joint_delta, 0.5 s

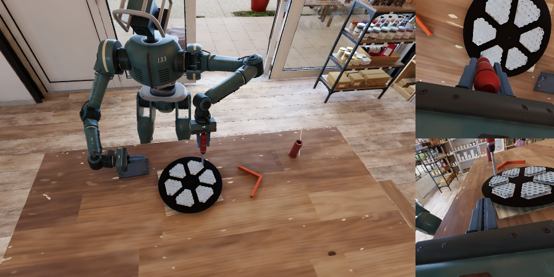R joints 39 21 -42 66 -58 78 -91, 472 -12 99, -23 96 -13, 97 23 0, 2. L joints 122 59 -123 117 -92 73 -111, 454 278 206, 25 6 -97, 24 -97 0, 30. Torso joints 362. Base. Camera 1100 282 983, -66 1 -75, -2 100 4

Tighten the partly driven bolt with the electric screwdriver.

R500500500500500500500498 L499500499501498499501470 B500500500
